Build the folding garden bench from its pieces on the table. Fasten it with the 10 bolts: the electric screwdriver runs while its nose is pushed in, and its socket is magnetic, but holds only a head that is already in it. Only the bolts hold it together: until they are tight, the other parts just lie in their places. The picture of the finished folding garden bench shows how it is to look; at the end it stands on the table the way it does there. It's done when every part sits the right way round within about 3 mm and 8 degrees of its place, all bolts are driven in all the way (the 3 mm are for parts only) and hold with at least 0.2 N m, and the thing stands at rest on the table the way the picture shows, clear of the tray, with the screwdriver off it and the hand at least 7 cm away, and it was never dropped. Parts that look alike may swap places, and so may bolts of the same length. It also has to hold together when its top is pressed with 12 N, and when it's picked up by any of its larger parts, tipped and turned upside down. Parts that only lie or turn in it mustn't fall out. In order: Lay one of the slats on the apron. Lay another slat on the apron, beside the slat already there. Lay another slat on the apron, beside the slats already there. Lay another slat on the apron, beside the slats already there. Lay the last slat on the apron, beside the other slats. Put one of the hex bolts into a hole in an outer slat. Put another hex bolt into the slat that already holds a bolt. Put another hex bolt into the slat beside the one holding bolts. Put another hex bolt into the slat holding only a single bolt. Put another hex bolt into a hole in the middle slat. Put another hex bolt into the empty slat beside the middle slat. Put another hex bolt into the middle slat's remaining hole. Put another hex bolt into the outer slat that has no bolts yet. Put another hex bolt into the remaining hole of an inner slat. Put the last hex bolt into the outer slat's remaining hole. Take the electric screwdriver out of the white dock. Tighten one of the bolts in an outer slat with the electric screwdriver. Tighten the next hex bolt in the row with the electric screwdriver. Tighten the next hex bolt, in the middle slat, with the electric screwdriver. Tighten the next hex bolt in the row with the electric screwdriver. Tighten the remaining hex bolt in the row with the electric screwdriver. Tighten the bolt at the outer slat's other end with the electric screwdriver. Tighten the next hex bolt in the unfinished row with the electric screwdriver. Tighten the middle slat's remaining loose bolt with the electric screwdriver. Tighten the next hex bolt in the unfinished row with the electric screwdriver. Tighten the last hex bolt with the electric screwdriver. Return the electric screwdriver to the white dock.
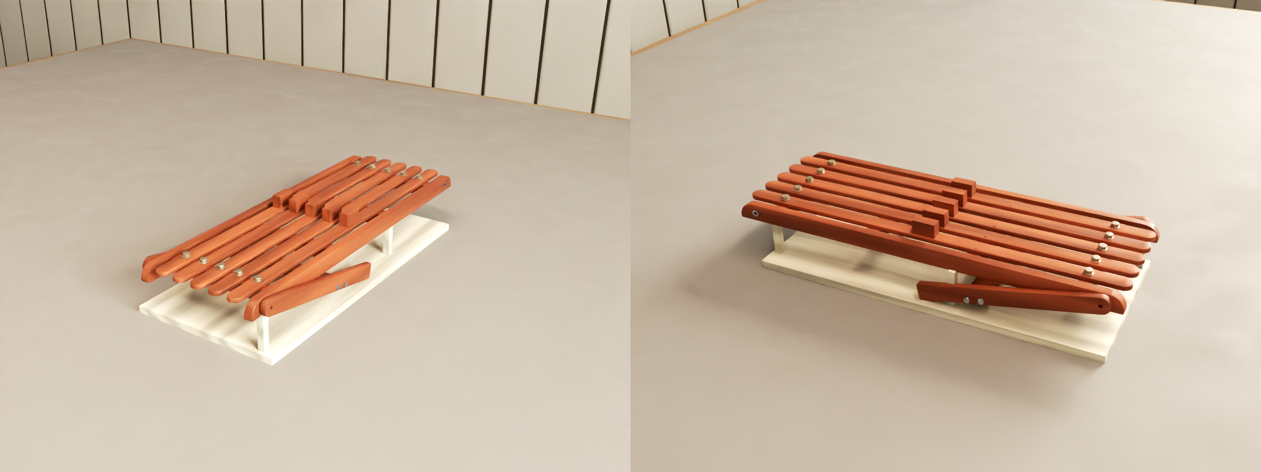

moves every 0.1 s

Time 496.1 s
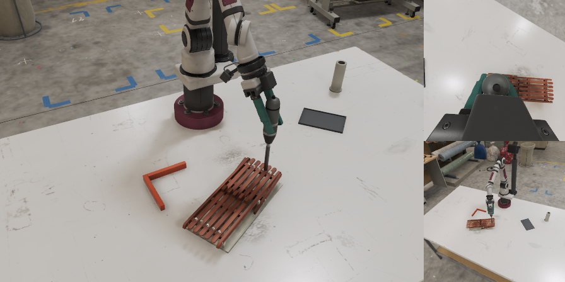C538 R537651455540587470441499419036

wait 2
R499503500
hold
R499503500
hold
R499503501
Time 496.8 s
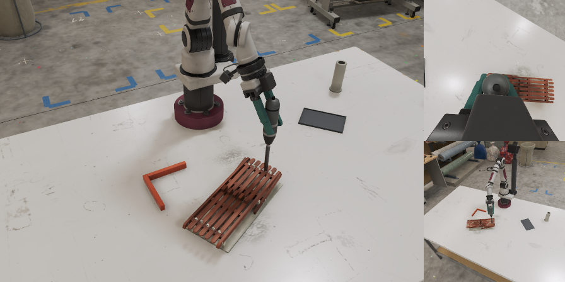C538 R537652455540587470441500419036

R499504501
hold
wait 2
R500504500
hold
R499504501
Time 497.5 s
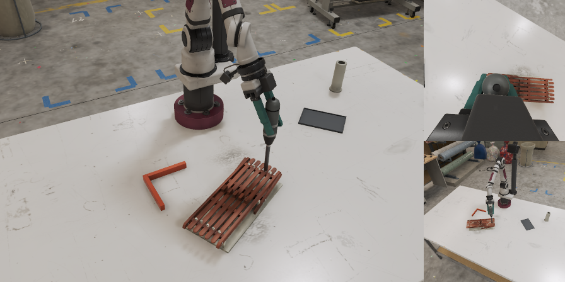C538 R537652455540587470441499419036

hold
hold
hold
R499504500
hold
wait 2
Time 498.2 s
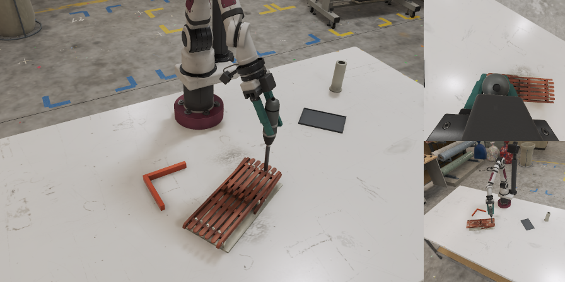C538 R537652455540586470441500419036

R500505500
hold
R500499500500500500500
R499499500500500501500
hold
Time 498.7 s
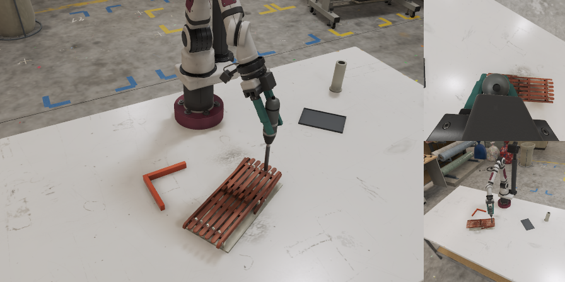C538 R537652455540587470441500420036

hold
hold
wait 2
R499501500
R499498501
R500494501
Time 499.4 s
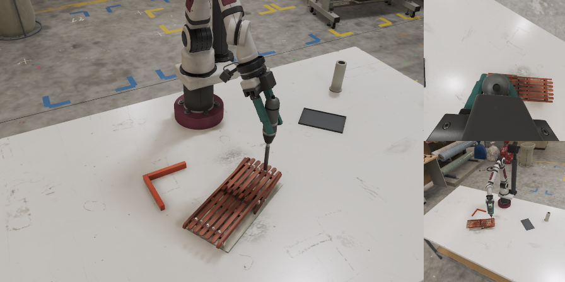C538 R536651455539587470441499420036

R501491501
R502490501
R504492501
R506494502
R506495502
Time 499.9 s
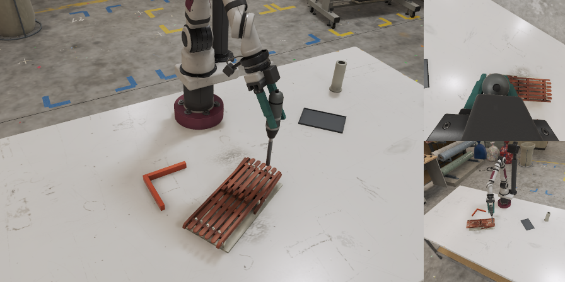C538 R539647456539587470441499420036

R504497501
hold
R500499500
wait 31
R498500499
R497501498
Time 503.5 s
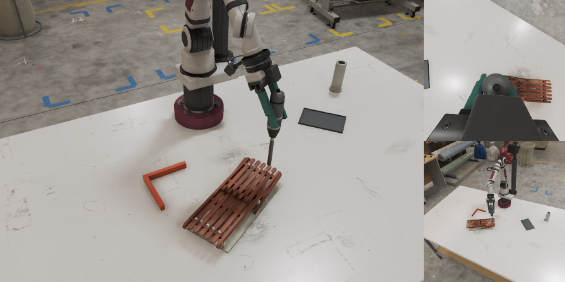C538 R539647456540587470441499419036

R496502499
R496503499
R497503499
R498504499
R498504500
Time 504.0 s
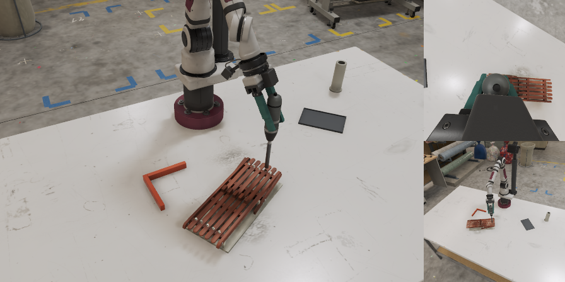C538 R537650455539587470441499420036

R498504500
R499503500
R500503500
R500503500
R500502500
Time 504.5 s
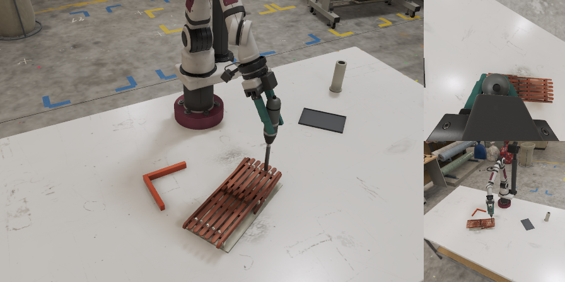C538 R537651455539587470441499419036

R500502500
R499502500
R499503501
R499503501
R499503501
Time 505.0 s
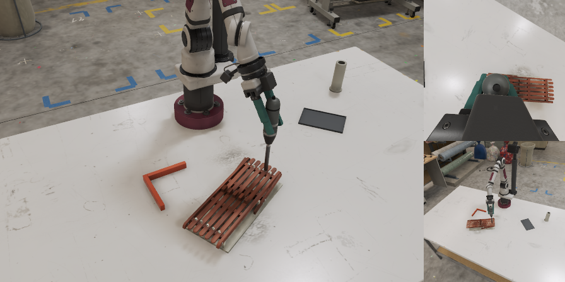C538 R537652455540587470441499420036

R499503500
R499504500
hold
hold
R500504500
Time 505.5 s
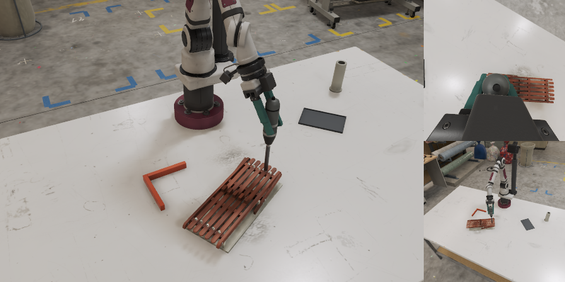C538 R537652455540586470441500420036

hold
hold
R499504501
hold
R499504500
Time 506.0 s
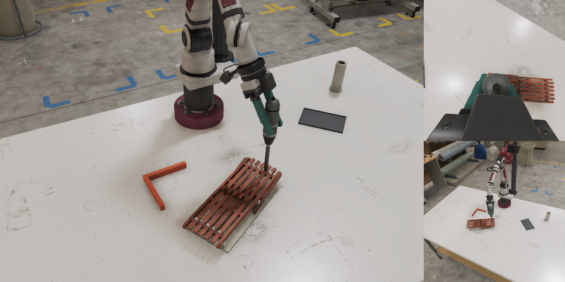C538 R537652455540586470441500420036

hold
hold
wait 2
R500505501
hold
R500499500500500500500
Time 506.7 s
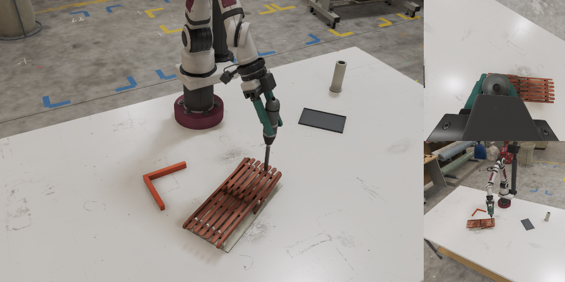C538 R537652455540586470440499420036

R499499500500500501500
hold
hold
hold
hold
hold
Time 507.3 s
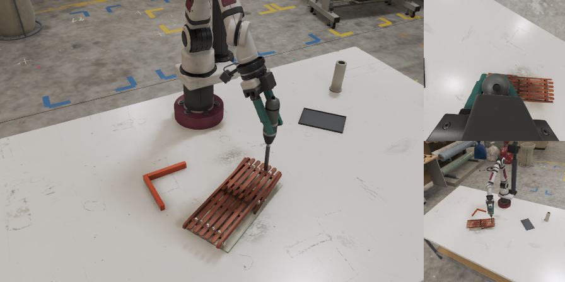C538 R537652455540586470440500420036

R499501500
R499498500
R500494500
R502490500500499501500
R503488501
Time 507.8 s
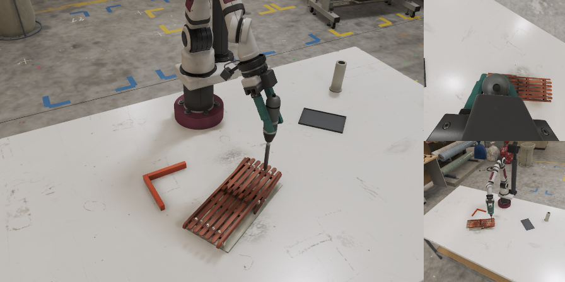C538 R537649455539587470441499419036

R505491502
R507495502
R506497501
R503498501
hold
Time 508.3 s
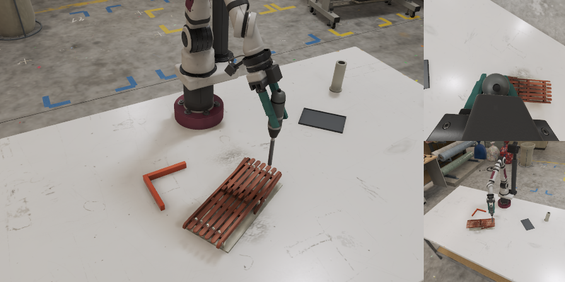C538 R539647456539587470441499419036

hold
R500499500
hold
hold
hold
